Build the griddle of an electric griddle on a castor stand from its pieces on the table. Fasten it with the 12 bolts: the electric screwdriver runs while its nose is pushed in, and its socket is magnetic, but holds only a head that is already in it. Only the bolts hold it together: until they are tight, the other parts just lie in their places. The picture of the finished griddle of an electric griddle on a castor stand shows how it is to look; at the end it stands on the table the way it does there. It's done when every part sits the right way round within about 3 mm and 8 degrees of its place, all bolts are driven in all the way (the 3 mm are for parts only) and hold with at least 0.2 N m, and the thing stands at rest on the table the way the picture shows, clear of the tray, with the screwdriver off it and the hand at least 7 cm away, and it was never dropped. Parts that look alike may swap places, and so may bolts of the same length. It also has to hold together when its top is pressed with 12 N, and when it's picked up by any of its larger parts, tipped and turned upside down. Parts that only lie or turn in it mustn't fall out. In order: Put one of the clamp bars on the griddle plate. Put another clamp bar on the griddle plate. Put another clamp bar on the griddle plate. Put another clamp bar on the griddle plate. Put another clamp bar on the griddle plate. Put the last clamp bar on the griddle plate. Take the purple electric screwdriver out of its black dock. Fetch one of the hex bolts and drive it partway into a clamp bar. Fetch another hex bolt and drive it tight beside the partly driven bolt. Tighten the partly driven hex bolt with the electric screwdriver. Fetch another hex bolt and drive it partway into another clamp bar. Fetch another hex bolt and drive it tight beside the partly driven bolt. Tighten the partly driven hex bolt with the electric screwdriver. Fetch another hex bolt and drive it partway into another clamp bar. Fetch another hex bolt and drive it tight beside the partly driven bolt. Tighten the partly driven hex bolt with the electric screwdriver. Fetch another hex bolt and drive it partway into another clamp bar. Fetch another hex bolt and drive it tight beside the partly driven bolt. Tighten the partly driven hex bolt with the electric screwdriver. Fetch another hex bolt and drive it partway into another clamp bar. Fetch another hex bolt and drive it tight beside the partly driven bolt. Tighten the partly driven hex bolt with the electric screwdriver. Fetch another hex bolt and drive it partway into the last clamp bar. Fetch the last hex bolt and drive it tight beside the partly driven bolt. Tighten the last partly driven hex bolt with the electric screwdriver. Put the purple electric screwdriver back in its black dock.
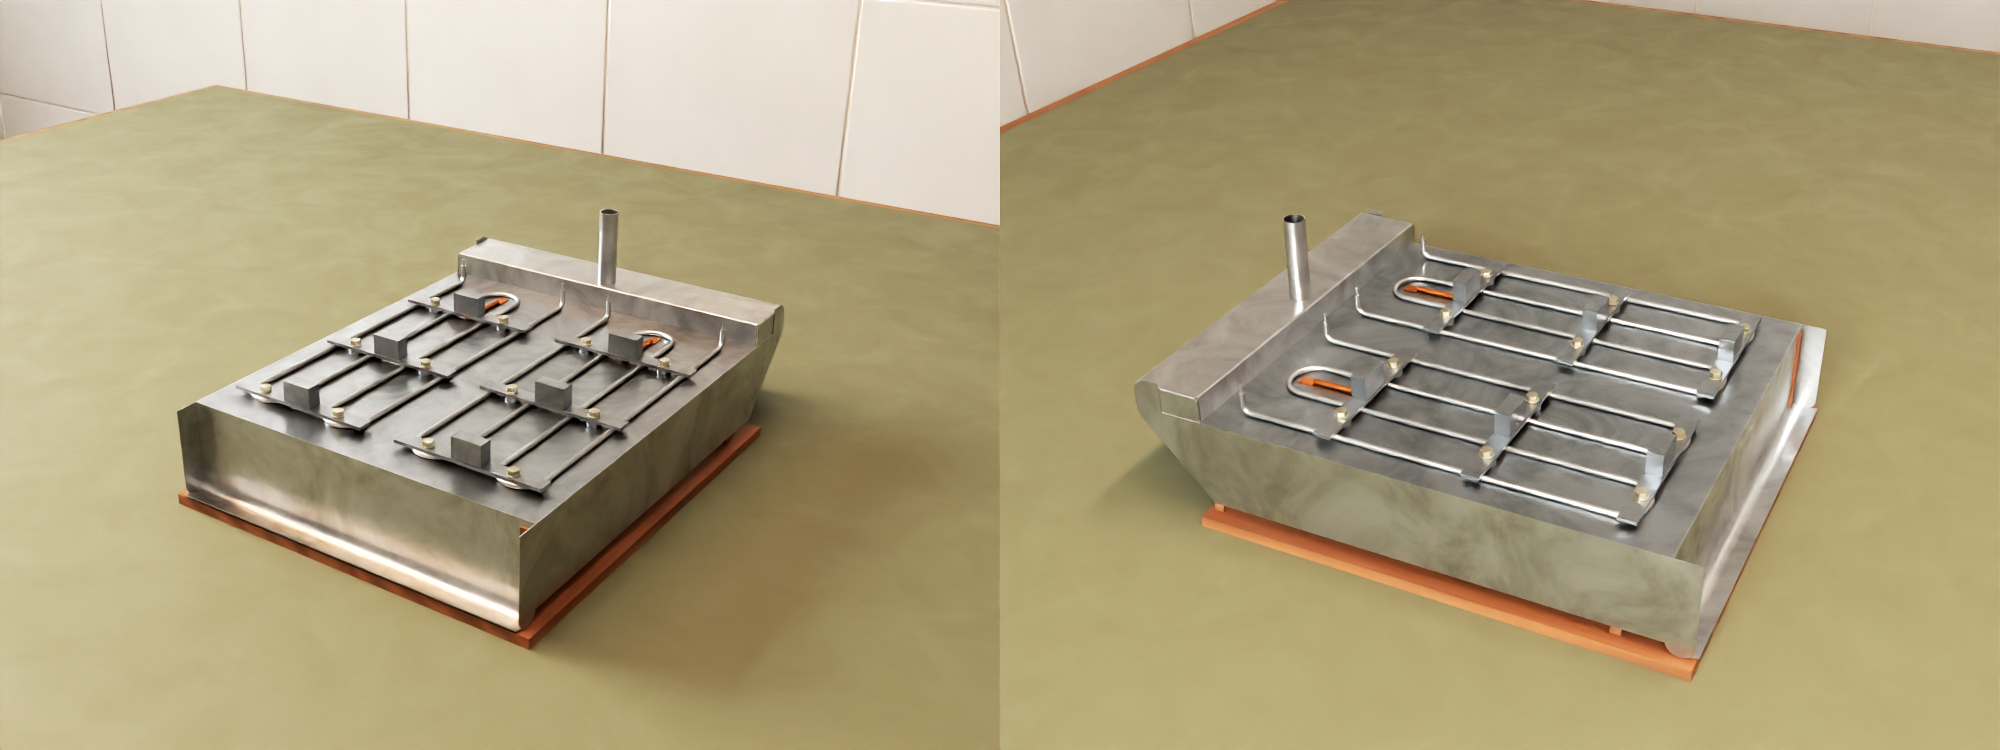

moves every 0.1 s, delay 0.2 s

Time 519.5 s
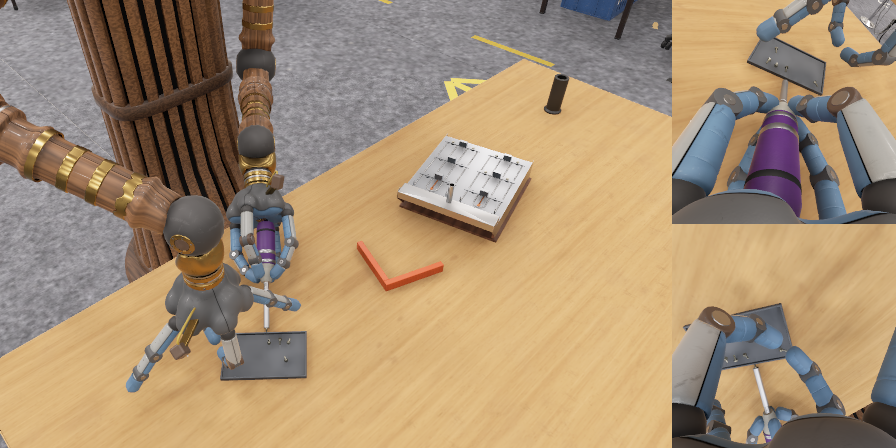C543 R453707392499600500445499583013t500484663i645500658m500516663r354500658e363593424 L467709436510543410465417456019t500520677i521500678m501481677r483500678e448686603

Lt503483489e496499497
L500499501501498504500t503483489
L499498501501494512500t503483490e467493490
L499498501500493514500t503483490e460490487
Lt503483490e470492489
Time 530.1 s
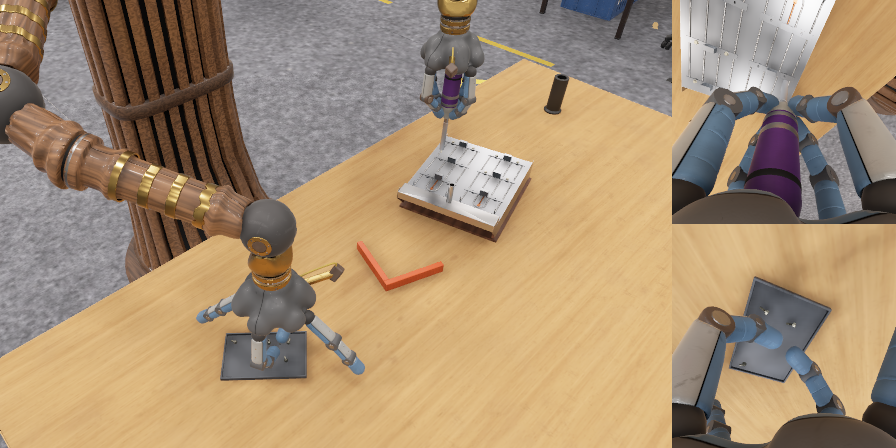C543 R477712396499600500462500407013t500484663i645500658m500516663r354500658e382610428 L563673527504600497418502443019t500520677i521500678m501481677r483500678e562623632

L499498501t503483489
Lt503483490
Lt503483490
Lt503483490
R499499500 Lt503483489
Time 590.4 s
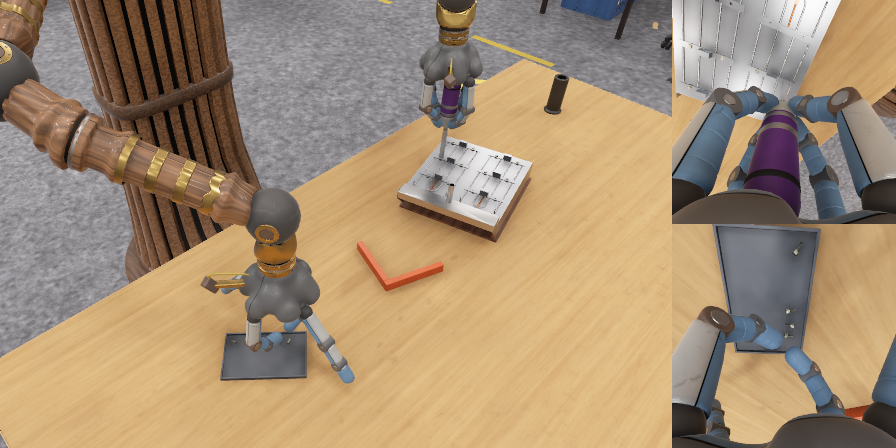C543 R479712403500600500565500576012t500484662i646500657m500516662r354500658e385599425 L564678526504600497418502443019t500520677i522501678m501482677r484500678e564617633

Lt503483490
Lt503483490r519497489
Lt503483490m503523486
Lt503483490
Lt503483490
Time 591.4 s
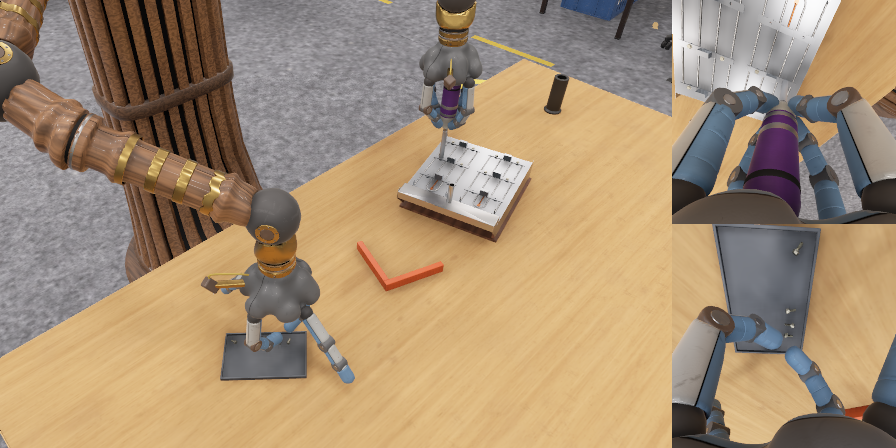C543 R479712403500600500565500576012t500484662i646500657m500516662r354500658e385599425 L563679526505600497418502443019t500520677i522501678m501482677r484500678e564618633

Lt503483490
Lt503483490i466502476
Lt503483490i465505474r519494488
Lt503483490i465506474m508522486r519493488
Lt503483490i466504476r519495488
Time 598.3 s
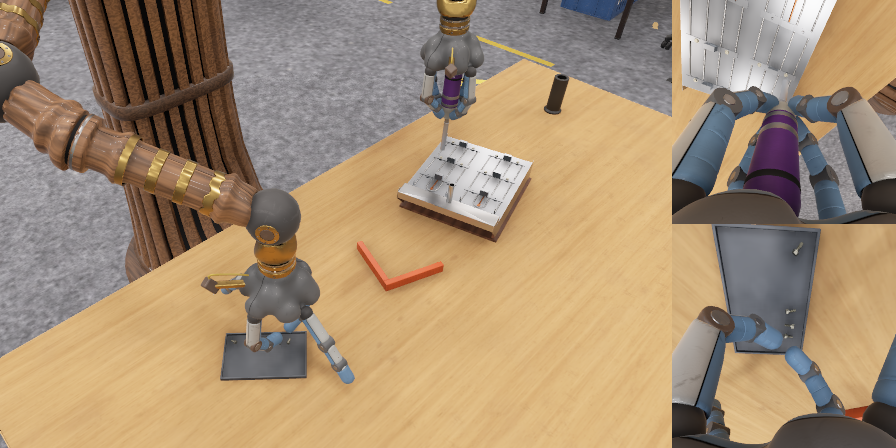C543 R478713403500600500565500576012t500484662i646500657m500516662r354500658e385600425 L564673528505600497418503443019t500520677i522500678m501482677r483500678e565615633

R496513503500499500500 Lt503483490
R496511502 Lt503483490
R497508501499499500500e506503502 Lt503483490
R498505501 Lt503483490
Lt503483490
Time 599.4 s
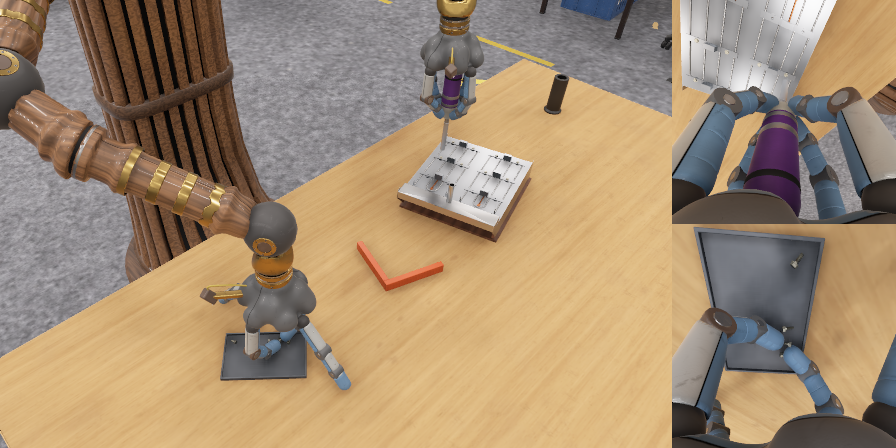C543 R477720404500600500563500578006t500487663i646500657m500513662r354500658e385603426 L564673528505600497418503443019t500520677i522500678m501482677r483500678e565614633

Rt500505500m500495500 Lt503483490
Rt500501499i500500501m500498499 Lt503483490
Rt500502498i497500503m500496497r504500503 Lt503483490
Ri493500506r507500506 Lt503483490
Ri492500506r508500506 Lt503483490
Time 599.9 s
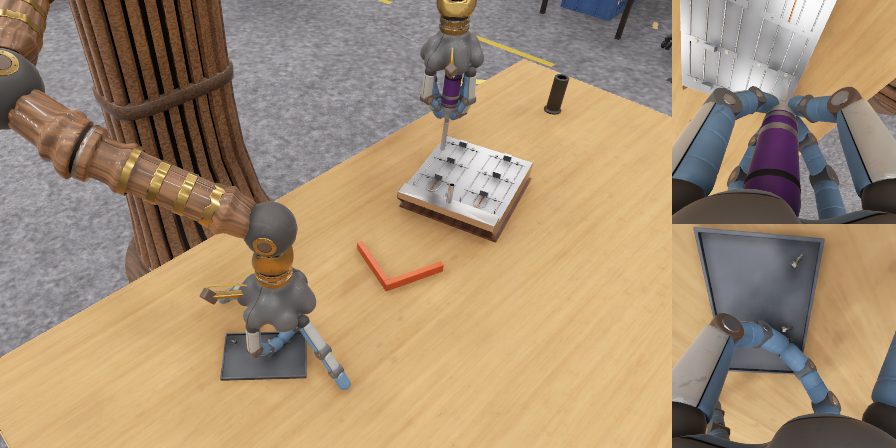C543 R477720404499600500563500578000t500493662i646500657m500508662r354500658e385603426 L564673528505600497418503443019t500520677i522500678m501482677r483500678e565614633

Ri492500506r508500506 Lt503483490
Ri492500506r508500506 Lt503483490
Ri493500505r508500505 Lt503483490
Ri493500505r508500505 Lt503483490
Rt500502499i493500505m500497498 Lt503483490m503522486
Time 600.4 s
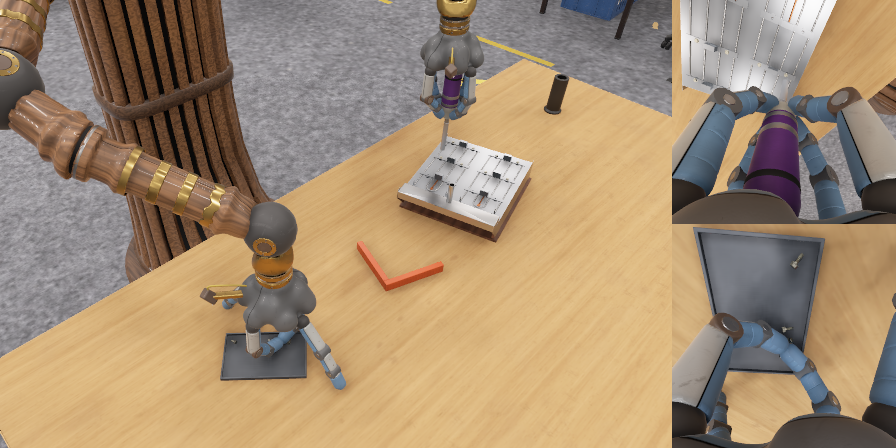C543 R477720404500600500563501578000t500493662i635500666m500508662r365500666e385603426 L564673528505600497418503443019t500520677i522500678m501482677r483500678e565614633

R499498501i494500504 Lt503483490
R499495501i496500503r504500503 Lt503483490
R500491500t500501499i498500501r502500501 Lt503483490
R501488499m500498498 Lt503483490i465502475
R503486498i501500499m500498499r498500499 Lt503483490
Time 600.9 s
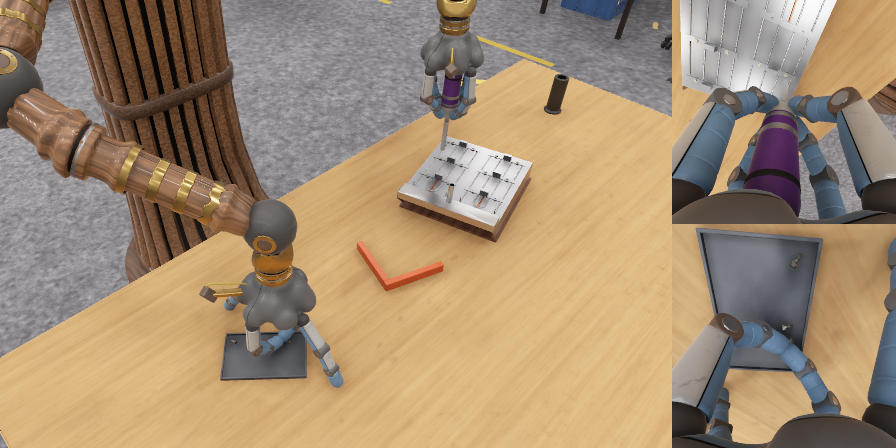C543 R477719404499600500563501578000t500493662i630500670m500508662r371500670e385602426 L564673528505600497418503443019t500520677i522500678m501482677r483500678e565614633

R505486497i502500499 Lt503483490
R504490498i502500499r498500499 Lt503483490
R502495499 Lt503483490
R500497500i501500499r499500499 Lt503483490
Lt503483490
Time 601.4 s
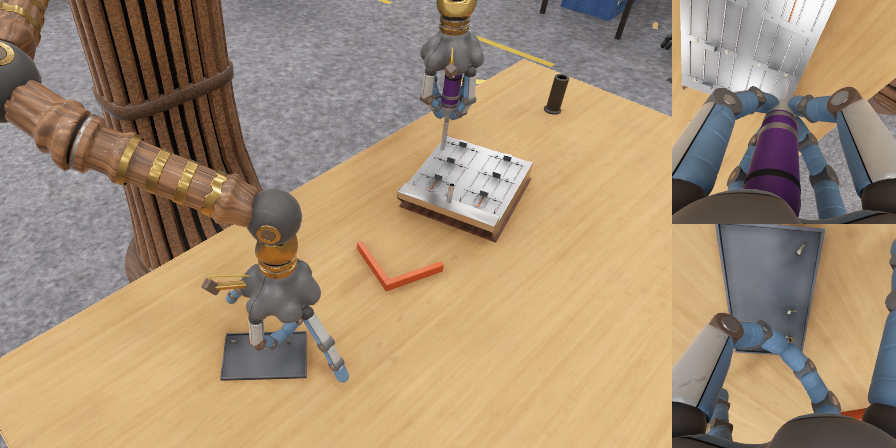C543 R479713403499600500563501578000t500493662i632500669m500508662r369500669e385600425 L564673528505600497418503443019t500520677i522500678m501481677r483500678e565614633

R499499501 Lt503483490
Lt503483490
Lt503483490
Lt503483490m504522486
R498499502500502500500 Lt503483490
R497500503500506500500r499500500 Lt503483490
R495500505500511500500e500501500 Lt503483490
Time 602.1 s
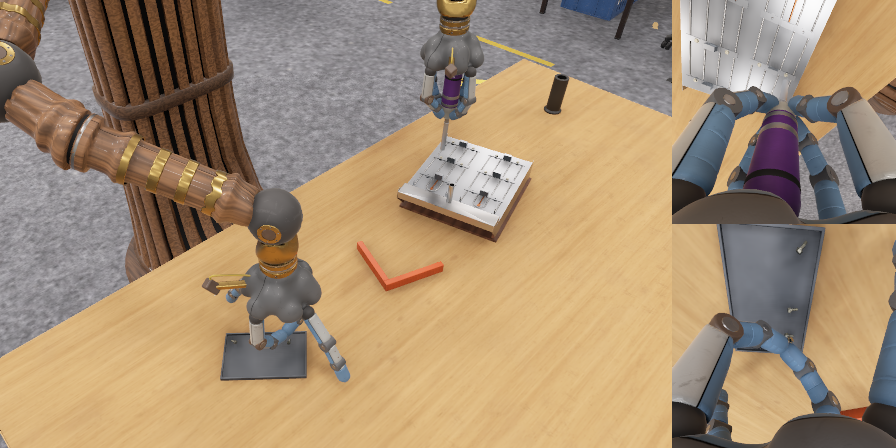C543 R479713403499600500563501577000t500493662i632500668m500508662r368500668e386599425 L564673528505600497418503443019t500520677i522500678m501481677r483500678e565614633

R493500507500516500500 Lt503483490
R491501509500521500500 Lt503483490
R490502511500524500500r500500499e494504500 Lt503483490
R490502511500524500500 Lt503483490
R490501509500523500500r500500499 Lt503483490
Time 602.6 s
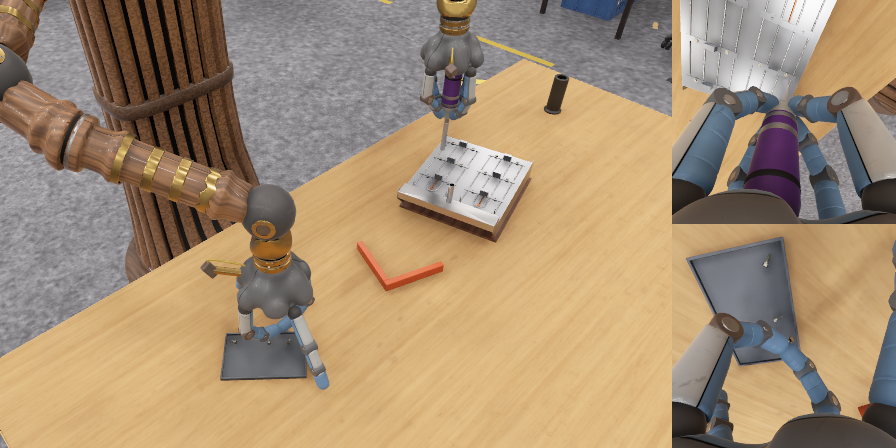C543 R476713406499600500583501556000t500493662i632500668m500508662r367500668e382600425 L564673528505600497418503443019t500520677i522500678m501481677r483500678e565615633

R491502509501522500500e494505501 Lt503483490
R491503509501522500500 Lt503483490
R492505508500519500500r500500501 Lt503483490
R494508507500514500500 Lt503483490
R496510504500508500500 Lt503483490
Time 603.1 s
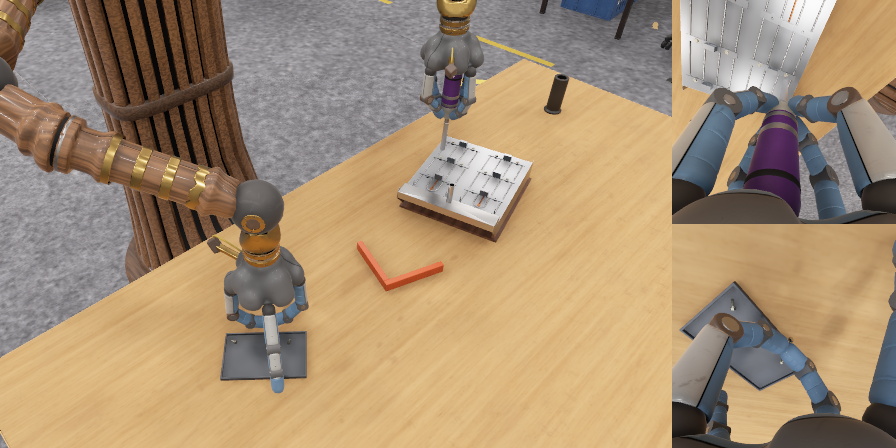C543 R471715411499600500599501515000t500493662i632500668m500508662r367500667e377601425 L564673528505600497418503443019t500520677i522500678m501481677r483500678e565615633

R497510501 Lt503483490
R499507501500501500500 Lt503483490
R500503501 Lt503483490
Lt503483490
R499500500i500501500 Lt503483490
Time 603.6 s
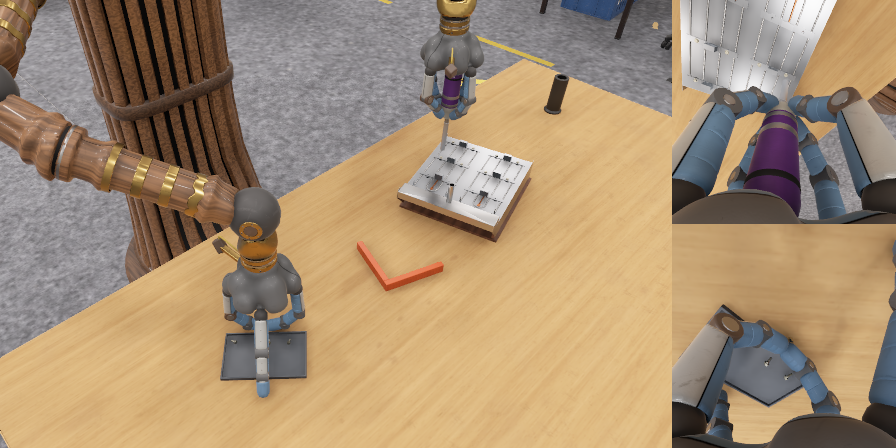C543 R470720412499600500600501504000t500493662i633499668m500508662r366500668e376606426 L564673528505600497418503443019t500520677i522500678m501481677r483500678e565615633

Lt503483490
Lt503483490
Lt503483490
Rm500499499 Lt503483490
Rt500501500m500499500 Lt503483490
Rt500499500m500501500 Lt503483490
Rt500498500m500502500 Lt503483490
Rt500497500m500503500 Lt503483490
Rt500497500m500503500 Lt503483490
Rt500494500i504500497m500507500r496500497 Lt503483490
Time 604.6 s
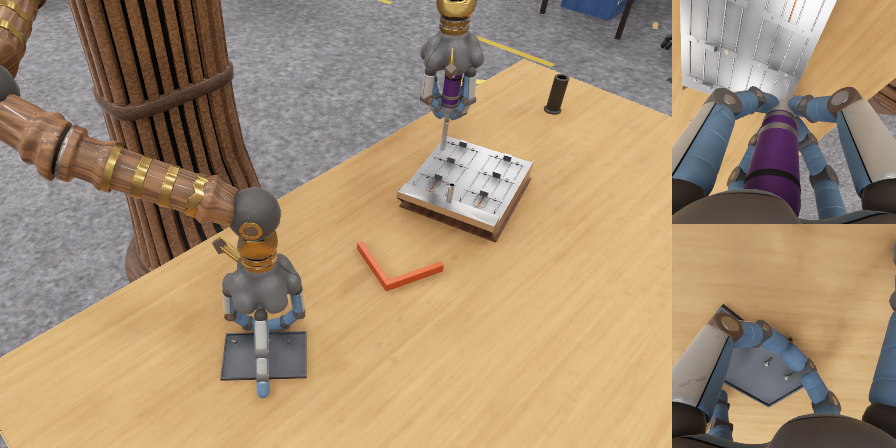C543 R470720412499600500600501504000t500492662i633500667m500508662r367500668e376606426 L564673528505600497418503443019t500520677i522500678m501481677r483500678e565615633

Rt500494500i509500494r494500495 Lt503483490
Ri511500492r488500490 Lt503483490
Ri509500493 Lt503483490i465502474
Rr494500495 Lt503483490
Lt503483490
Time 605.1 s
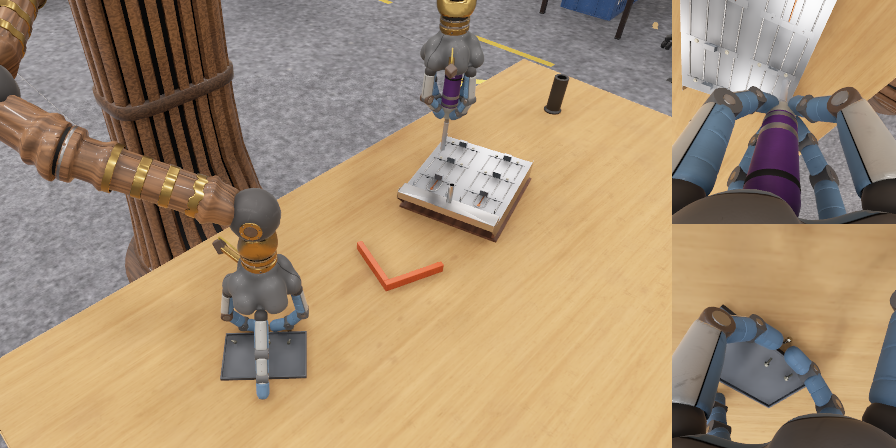C543 R470720412499600500600501504011t500484663i642500661m500515662r361500663e376606426 L564673528505600497418503443019t500520677i522500678m501481677r483500678e565615633

Lt503483490
R499498501 Lt503483490
R499497501 Lt503483490
R499494500e503495499 Lt503483490
R499490499 Lt503483490
R500486498 Lt503483490
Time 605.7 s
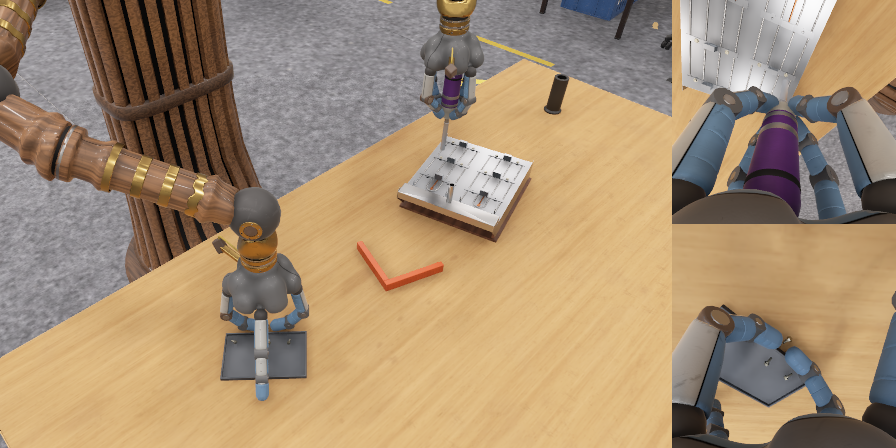C543 R470720412499600500600501504013t500484663i646500658m500516662r355500658e376605426 L564673528505600497418503443019t500520677i522500678m501481677r483500678e565615633

R500486498 Lt503483490
R500488497 Lt503483490
R499492498 Lt503483490
R499496499 Lt503483490
Lt503483490
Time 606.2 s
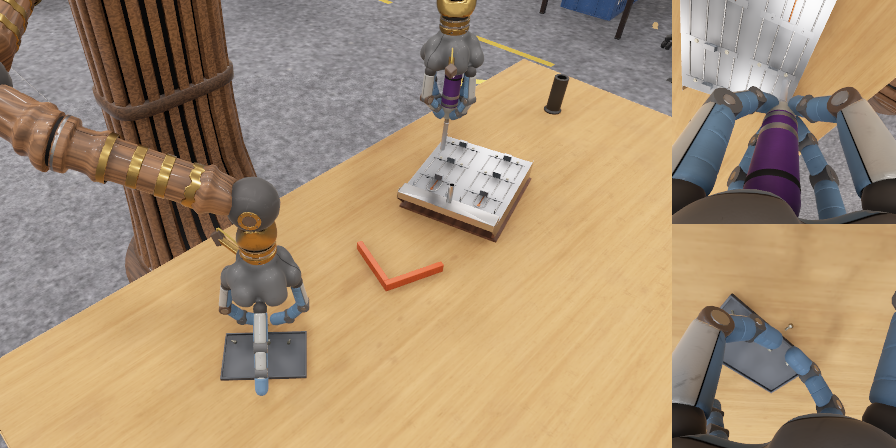C543 R470714411499600500600501504013t500484663i646500658m500516662r355500658e375601425 L564673528505600497418503443019t500520677i522500678m501481677r483500678e565615633

Lt503483490
Lt503483490
Lt503483490
Lt503483490
Lt503483490
Lt503483490
Lt503483490
Lt503483490
Lt503483490
Lt503483490
Lt503483490
Lt503483490
Lt503483490
Lt503483490
Lt503483490
Lt503483490
R498499499500497500500 L499496500t503483490
R496499498500491500500 L497493499t503483490
R494497495500482500500e500496499 L492491495498499500500t503483490
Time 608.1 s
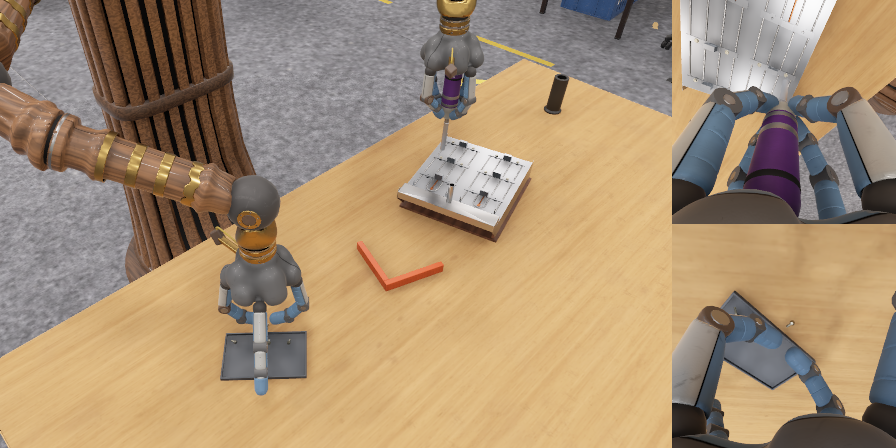C543 R470713410499600500600501504013t500484663i646500658m500516662r355500658e375601425 L564673528505600497418503443019t500520677i522500678m501481677r483500678e565615633

R492496492500474500500 L485489489495499500500t503483490
R490495490500467500500e498493499 L476491482492499500500t503483490e498508492
R489495489500464499500 L468494476490498499500t503483490
R489494488500462499500e497492499 L465497473488498499500t503483490
R488495488500462500500 L465498471487498499500t503483490
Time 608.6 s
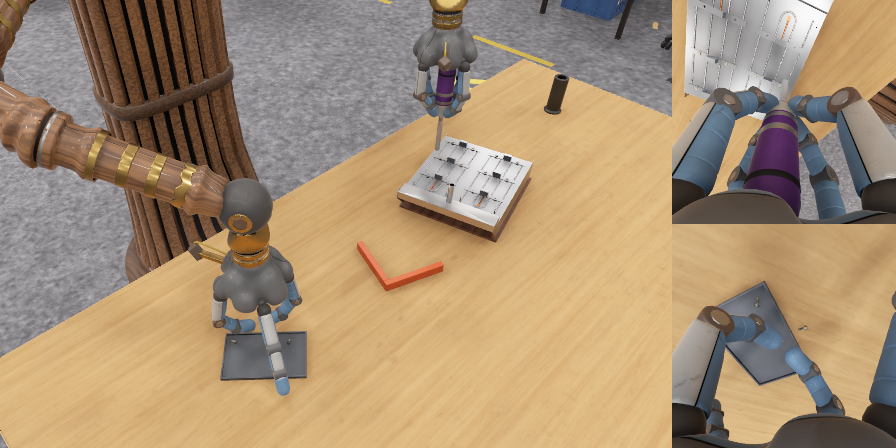C543 R467712407499600500591501543013t500484663i646500658m500516662r355500658e373598424 L558670522505599490419499442019t500520677i522500678m501481677r483500678e565616632

R489495488500463500500 L466500472488498500500t503483490e492520487
R490496490500465500500 L466501472488499500500t503483490
R490495490499465500500e498494499 L466501471488499500500t503483490e491522485
R489495490499463500500 L465503471488498500500t503483490
R489495489500462500500e498496499 L464506471487498500500t503483490e485526485
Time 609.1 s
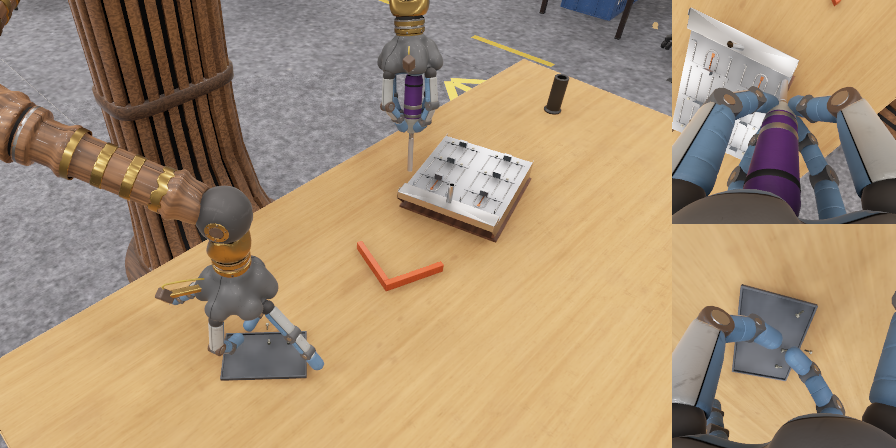C543 R461710400500600500541500591013t500484663i646500658m500516662r355500658e369595424 L539670506507595469421486441019t500520677i522500678m501481677r483500678e560627625

R489495489500462500500 L462509471487499500500t503483490
R490495490500464500500e498496500 L463510472487499500500t503483490e481528487
R490495492500466500500 L462510472487498500500t503483490m503522486
R492495494500474500500 L463512473487498500500t503483490e476530488
R495497497500483500500 L462515473487499501500t503484490e474530490
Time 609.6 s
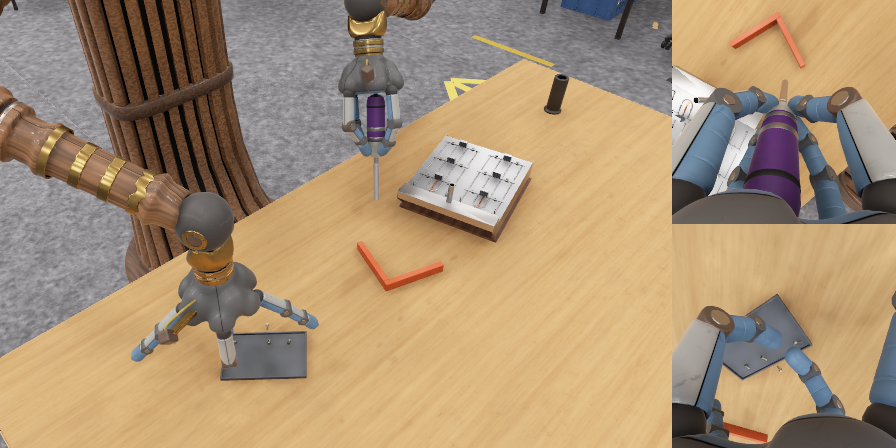C543 R455708394499600500471500596013t500484663i646500658m500516662r355500658e366591423 L519674488508586449423473443019t500520677i522500678m501481677r483500678e552641617

R498498499500491500500 L462517472487499501500t503484490e471530491
R499499500 L462518471487499501500t503484490e468531490
L464519472487499500500t503484490e467529492
L467520474487499500500t503484490
L470518476488499501500t503484490e467524496
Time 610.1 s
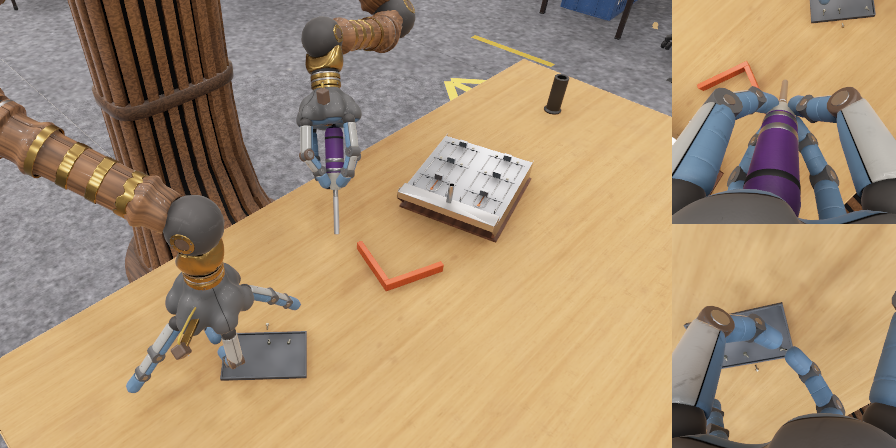C543 R453706392499600500444499583013t500484663i646500658m500516662r355500658e364590423 L499682471508572431425459448019t500520677i522500678m501481677r483500678e537658611

L471517478489499501500t503484490
L472519478490499500500t503484490e468520494
L471522477490499501500t503484490
L471524478489500501500t503484490e463520495
L473524479490500501500t503484490
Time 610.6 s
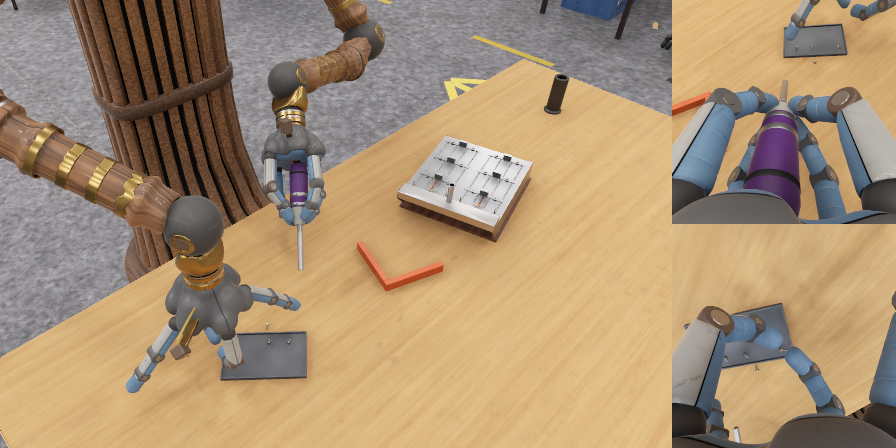C543 R453707392499600500444499583013t500484663i646500658m500516662r355500658e364590423 L482692456509556418427448456019t500520677i522500678m501481677r483500678e518671608

R500498502 L479522484492500500500t503484490e458518500
L485518490494500500500t503484490m504522486e457516504
L493513496t503484490e467511505
L499508499t503484490
Lt503484490r519498488e490503501
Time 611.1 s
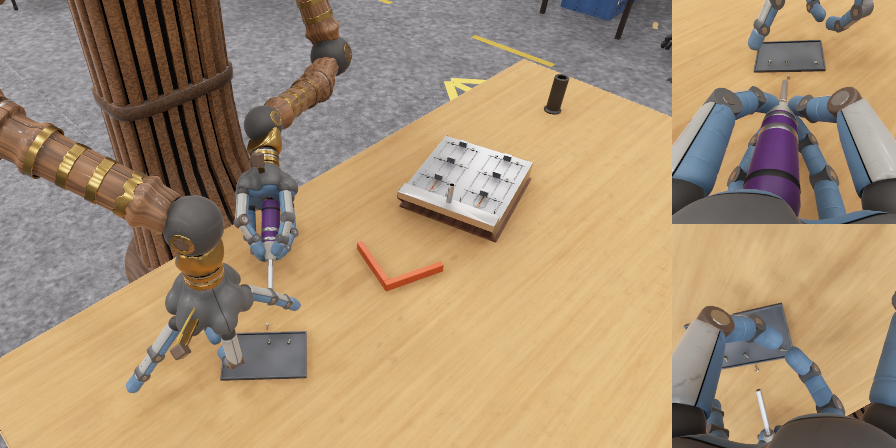C543 R453707392499600500444499583013t500484663i646500658m500516662r355500658e364590423 L469704445508543410428440465019t500520677i522500678m501481677r483500678e496681607

Lt503484490i465501474
L500499502t503484490
Lt503484490
Lt503484490
Lt503484490
Lt503484490
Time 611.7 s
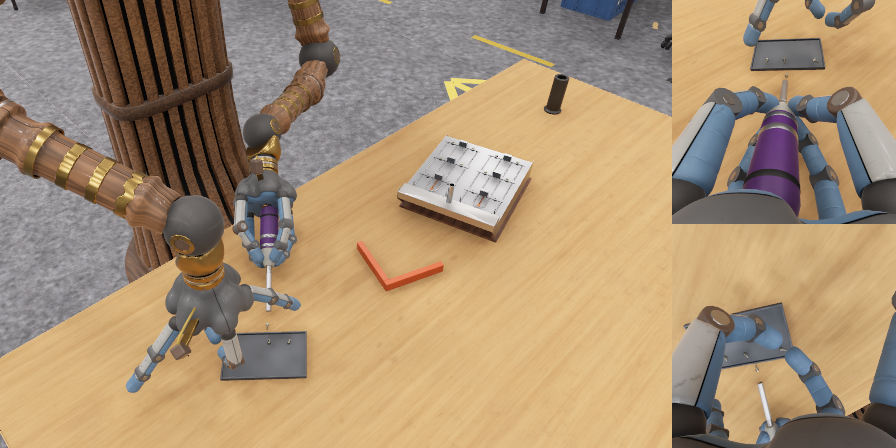C543 R453707392499600500444499583013t500484663i646500658m500516662r355500658e364590423 L468706445508542410428440465019t500520677i522500678m501481677r483500678e491683609

Lt503484490
Lt503484490
Lt503484490
Lt503484490
Lt503484490
Lt503484490
Lt503484490
Lt503484490
Lt503484490
Lt503484490
Lt503484490
Lt503484490
Lt503484490
Lt503484490
Lt503484490
Lt503484490
Lt503484491
Lt503484491
Lt503484490
L500498501500499502500t503484490
L500499500500497505500t503484490e486503500
L499500499500496508500t503484490m504523486e472506501
L498500498499494512500t503484490i465501474e459508500
L498500496499492514500t503484490
L498500496499493514500t503484490
L499501497500495510500t503484490
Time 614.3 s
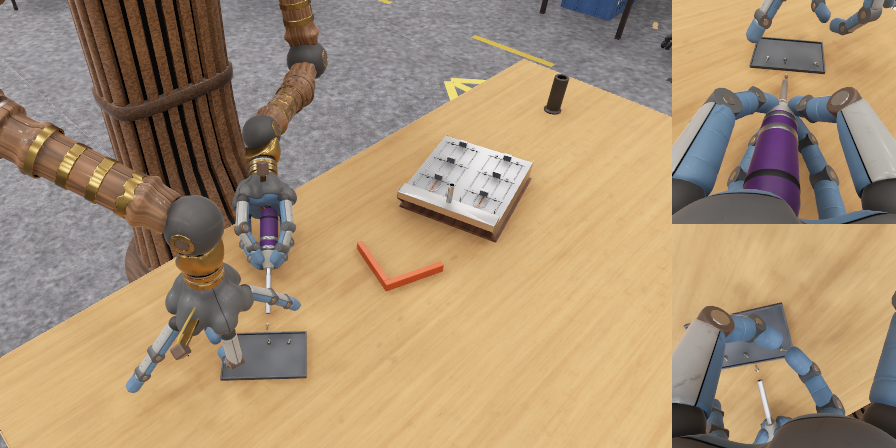C543 R453707392499600500444499583013t500484663i646500658m500516662r355500658e364590423 L468707443508543410438431461019t500520677i522500678m501481677r483500678e480685609

L500501498500497505500t503484490
L499500499t503484490
L500500500t503484490
L500500500t503484490
L501500500t503484490
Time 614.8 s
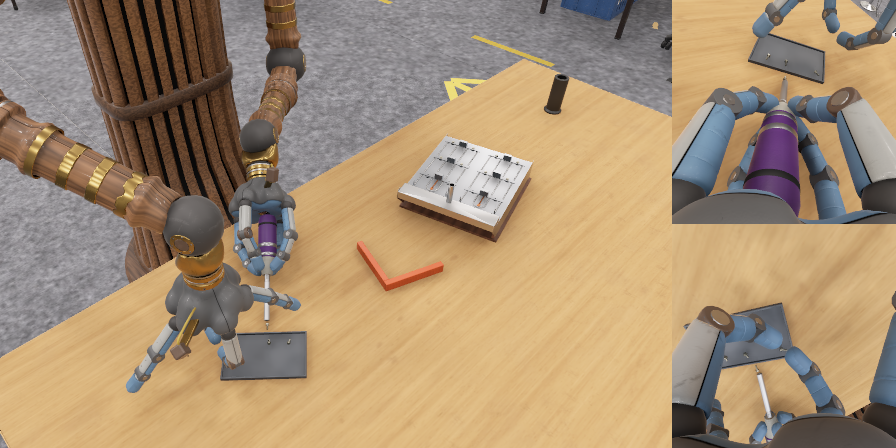C543 R453707392499600500444499583013t500484663i646500658m500516662r355500658e365590423 L468708440509544411453423457019t500520677i522500678m501481677r483500678e468687607

L500500500t503484490
L500499500t503484490
L500499500t503484490m504523485
L500499500t503484491r518499489
L500499500t503485491
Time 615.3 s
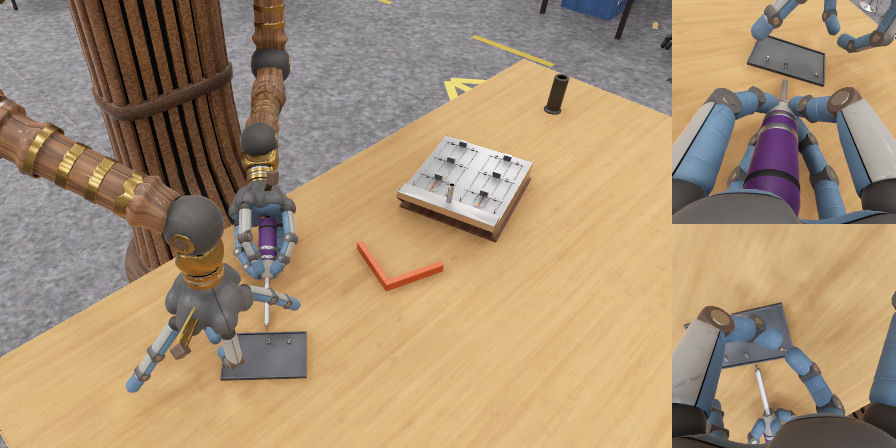C543 R453706392499600500444499583013t500484663i646500658m500516662r355500658e365590423 L468708438509543410453423458019t500520677i522500678m501481677r483500678e457687606

L499499500t503485490
L499499500t503484490
L499499500t503484490i465500474
L500499500t503484491
Lt503484491
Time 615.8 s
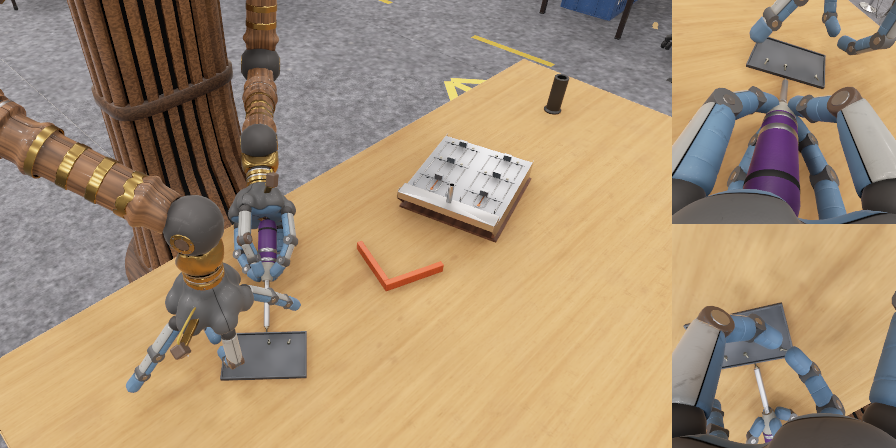C543 R453707392499600500444499583013t500484663i646500658m500516662r355500658e365590423 L468708437509543410453423458019t500520677i522500678m501481677r483500678e451686604

L500499501t503484491
Lt503484490
L500499501501501498500t503484490
L500500502501504492500t503484490
L499500502501503493500t503485491
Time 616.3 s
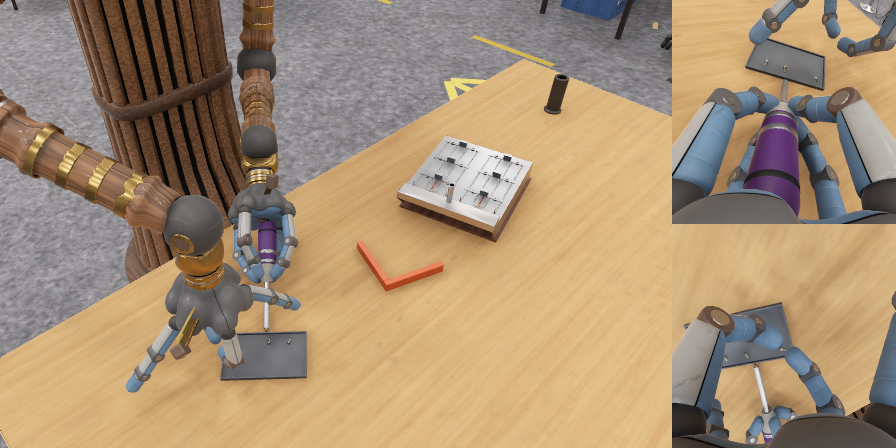C543 R453706392499600500444499583013t500484663i646500658m500516662r355500658e365590423 L468708436509543410453423458019t500520677i522500677m501481677r483500678e449686603

L500500502501498502500t503485491r519498489
L500499502500494511500t503485491
L500499501500493514500t503484490
L499499501500496509500t503485490e479496493
L500500502501501498500t503485491
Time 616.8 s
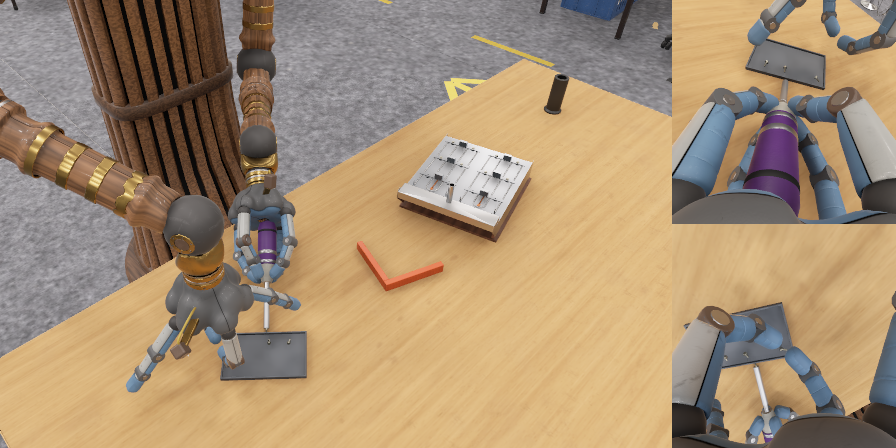C543 R453706392499600500444499583013t500484663i646500658m500516662r355500658e365590423 L468708436509543410453422458019t500520677i522500677m501481677r483500678e448686603

L500500502501504492500t503485491
L500499503t503485491
L500497505501501498500t503485491
L499495507t503485491
L499493509t503485491e499501504
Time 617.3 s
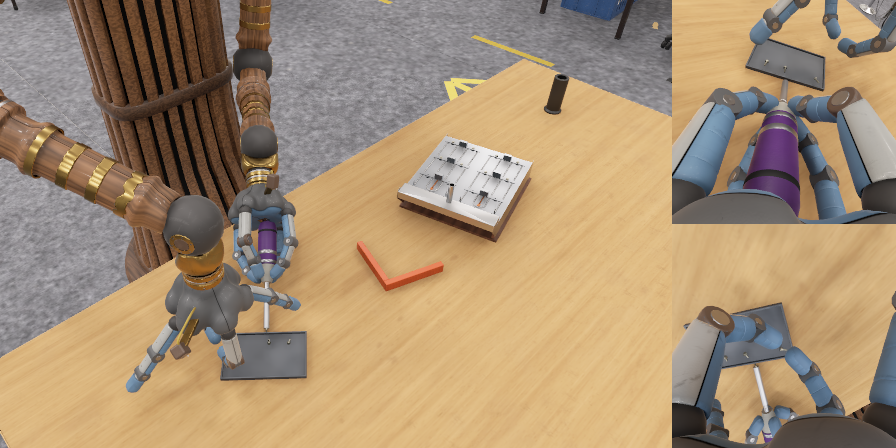C543 R453707392499600500444499583013t500484663i646500658m500516662r355500658e365590423 L468708436509543410453422458019t500520677i522500677m501481677r483500678e447685603

L499494511t503485491
L499494512t503485491e498500507
L500494512t503485491
L499496510t503485491e497500505
L500497508t503485491
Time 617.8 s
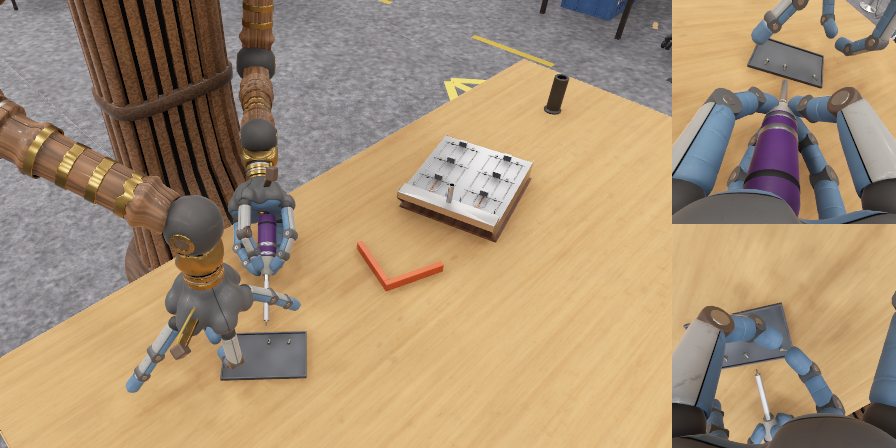C543 R453706392499600500444499583013t500484663i646500658m500516662r355500658e364590423 L468706440509544410453423458019t500520677i522500677m501481677r483500678e448686606

L500498506t503485491
Lt503485491
Lt503485491
Lt503485491
Lt503485491r519498488
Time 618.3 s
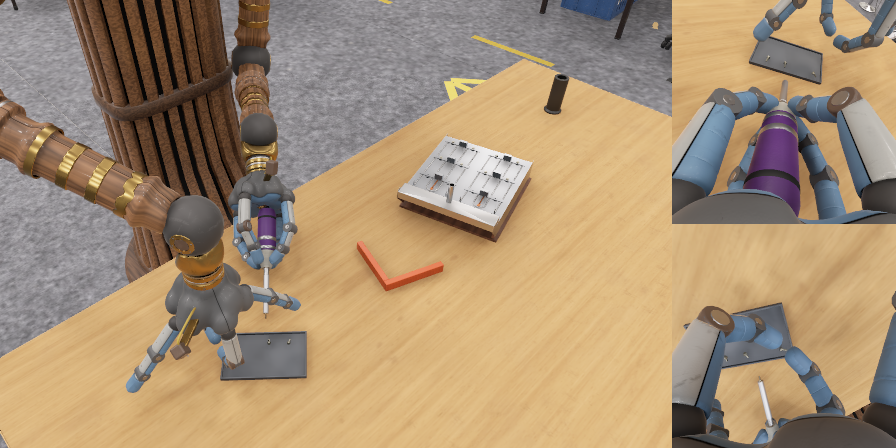C543 R453706392499600500444499583013t500484663i646500658m500516662r355500658e365590423 L467705442509544410453423458019t500520677i522500677m501481677r483500678e445686608

Lt503485491
Lt503485491
Lt503485491
Lt503485491
Lt503485491
Lt503485491
Lt503485491
Lt503485491
Lt503485491
Lt503485491m504524484
Lt503485491
Lt503485491
Lt503485491
Lt503485491
Lt503485491
Lt503485491
Lt503485491
Lt503485491
Lt503485491
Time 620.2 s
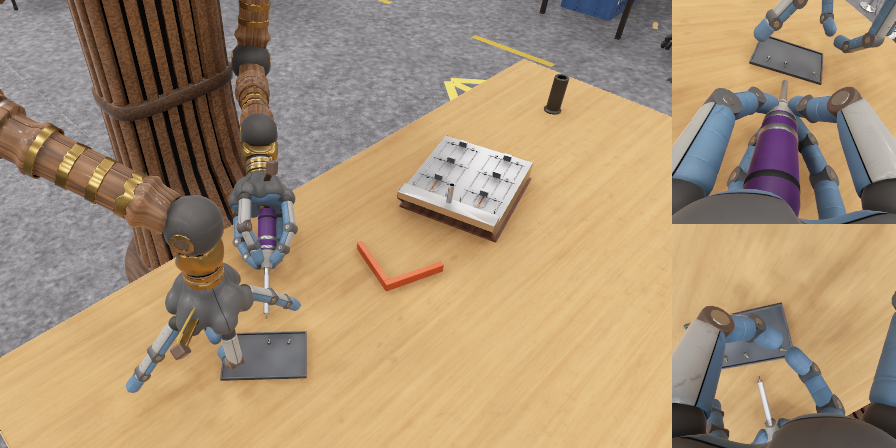C543 R453707392499600500444499583013t500484663i646500658m500516662r355500658e365590423 L467705442509544411453423458019t500520677i522500677m501481677r483500678e445686608

Lt503485491
Lt503485491
Lt503485491
Lt503485491
Lt503485491
Lt503485491
Lt503485491
Lt503485491
Lt503485491
Lt503485491
Lt503485491
Lt503485491
Lt503485491
Lt503485491
Lt503485491
Lt503485491
Lt503485491
Lt503485491
Lt503485492i465501475
Lt503485492
Lt503485491
Lt503485491
Lt503485491
Lt503485491
Lt503485491
Lt503485491
Lt503485491
Lt503485491
Lt503485491
Lt503485491
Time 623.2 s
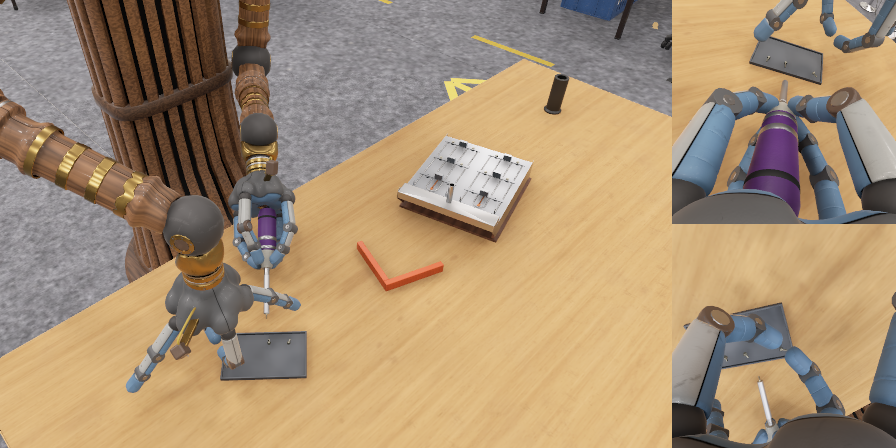C543 R453707392499600500444499583013t500484663i646500658m500516662r355500658e365590423 L467705442509544411453423458019t500520677i522500677m501481677r483500678e445686608

Lt503485491
Lt503485491
Lt503485491
Lt503485491
Lt503485491
Lt503485491i466501475
Lt503485491
L503497504501500500500t503485491m503525484
L508494506503500499500t503485491
L517488510505501498500t503485491
L525483514507502498500t503485491
L531478517509502497500t503485491
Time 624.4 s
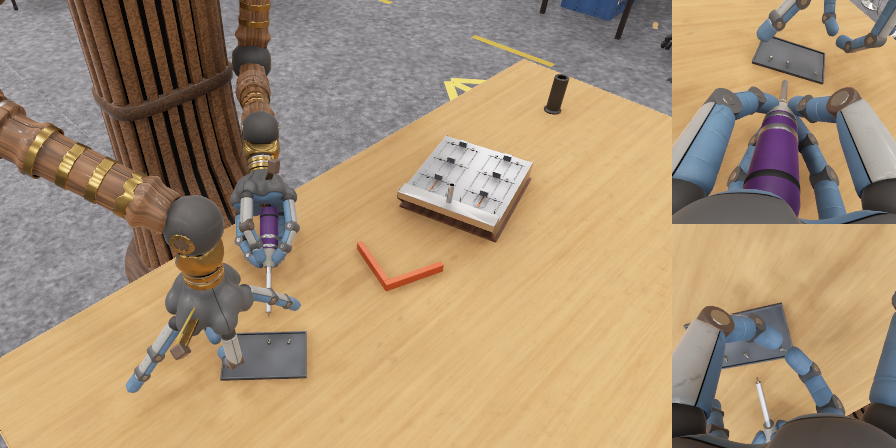C543 R453707392499600500444499583013t500484663i646500658m500516662r355500658e365590423 L469705443509545411452424456019t500520677i522500677m501481677r483500678e446686608

L535474518511502497500t503485491
R502499502499499500500 L537471519511502497500t503485491
R505500504499497500500 L538469520511503497500t503485491
R510500507500494500500 L535470519511503497500t503485491
R516501511500491500500 L532473516510503497500t503485491
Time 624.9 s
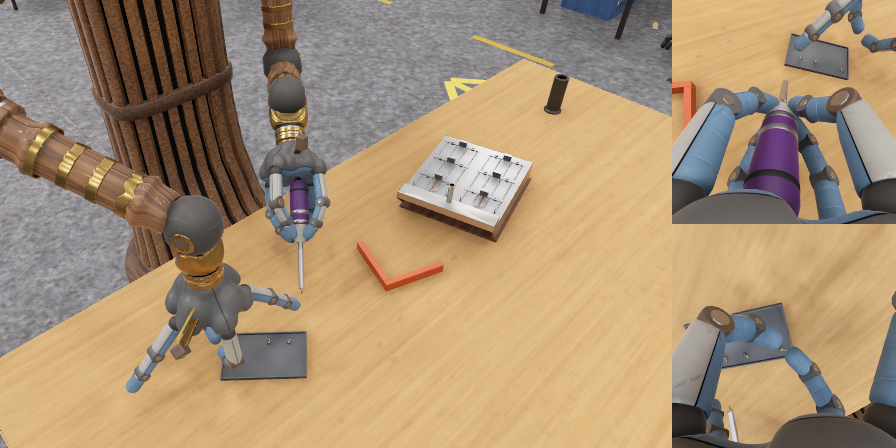C543 R453707392499600500444500583013t500484663i646500658m500516662r355500658e365590423 L486693451510559420447435446019t500520677i522500677m500481677r483500678e470686606

R521502513500488500500e521503500 L532473515510503498500t503485491
R522503514500487500500 L535472517511504498500t503485491e561477485
R523503514500487500500 L537472519512504497500t503485491
R524504515500487500500 L538474521512504497500t503485491e553473487
R524504515499487500500 L538475521512504498500t503485491
